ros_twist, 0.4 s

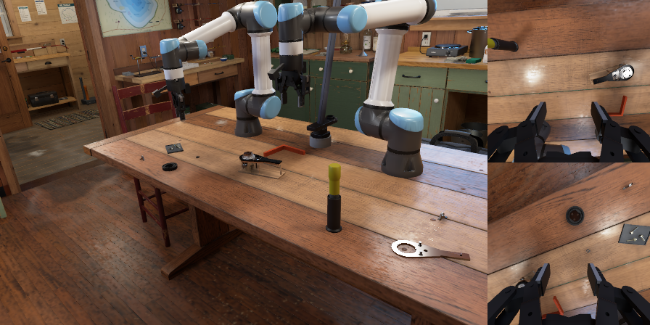R 543 -316 241, -1 1 -100, -38 -92 0, 58. L 440 198 335, 0 -1 -100, -8 -100 1, 68. Camera 1416 995 641, -63 -68 -38, -71 70 -8

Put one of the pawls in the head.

right_twist: {linear: {x: 0.055, y: -0.190, z: -0.110}, angular: {x: 0.00, y: -0.01, z: -0.77}}
right_gripper: {position: 0.045}
left_twist: {linear: {x: -0.044, y: 0.192, z: -0.098}, angular: {x: 0.00, y: 0.00, z: -0.16}}
left_gripper: {position: 0.058}
